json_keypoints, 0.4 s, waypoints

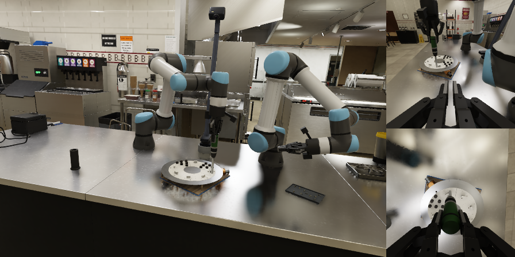R 425 108 231, 1 -2 -100, 98 -21 1, 30. L 359 427 190, -9 -97 -23, -100 9 0, 8. Camera 1476 231 532, -95 -21 -25, -23 97 5
{"right": {"points": [424.2, 109.6, 350.8, 401.0, 112.9, 230.4, 449.7, 102.5, 231.1]}, "left": {"points": [369.7, 543.5, 218.0, 345.1, 428.6, 189.8, 373.0, 426.0, 189.9]}}

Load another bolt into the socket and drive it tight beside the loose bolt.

{"right": {"points": [423.7, 108.8, 347.5, 415.5, 109.6, 227.3, 435.0, 105.3, 227.6]}, "left": {"points": [369.7, 543.2, 218.7, 344.8, 428.5, 189.8, 373.7, 425.9, 189.9]}}
